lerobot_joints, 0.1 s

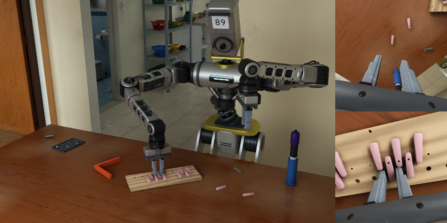R joints 84 37 -109 95 -97 68 15, 447 -163 27, 0 0 -100, 70 -71 0, 19. L joints 114 46 -96 96 -73 100 -10, 449 215 312, 0 0 -100, -87 -50 0, 36. Torso joints 386. Base. Camera 1764 563 829, -84 -43 -33, -45 89 -2
{"right_j1.pos": 83.9, "right_j2.pos": 36.6, "right_j3.pos": -108.9, "right_j4.pos": 94.6, "right_j5.pos": -97.1, "right_j6.pos": 67.8, "right_j7.pos": 15.4, "right_grip.pos": 17, "left_j1.pos": 113.7, "left_j2.pos": 45.7, "left_j3.pos": -95.8, "left_j4.pos": 95.6, "left_j5.pos": -72.7, "left_j6.pos": 99.5, "left_j7.pos": -9.7, "left_grip.pos": 33, "t1.pos": 385.8, "forward.pos": 0.0, "left.pos": 0.0, "turn_left.pos": 0.0}

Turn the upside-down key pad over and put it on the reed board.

{"right_j1.pos": 84.9, "right_j2.pos": 37.2, "right_j3.pos": -108.4, "right_j4.pos": 95.5, "right_j5.pos": -96.4, "right_j6.pos": 68.8, "right_j7.pos": 15.4, "right_grip.pos": 33, "left_j1.pos": 113.7, "left_j2.pos": 45.8, "left_j3.pos": -95.8, "left_j4.pos": 95.6, "left_j5.pos": -72.7, "left_j6.pos": 99.5, "left_j7.pos": -9.7, "left_grip.pos": 33, "t1.pos": 385.9, "forward.pos": -0.1, "left.pos": -0.1, "turn_left.pos": 0.0}
